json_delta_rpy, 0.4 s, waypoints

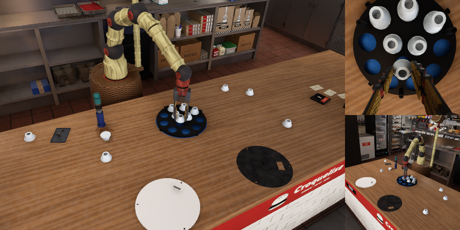R 651 180 68, 0 0 -100, 50 86 0, 44. Base. Camera 1670 -444 988, -69 39 -61, 47 88 3

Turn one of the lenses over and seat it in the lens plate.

{"arm": {"position": {"x": -1.5, "y": 1.9, "z": -4.1}, "rotation": {"roll": 0.5, "pitch": 0.9, "yaw": 0.0}, "grip": 0.17}}
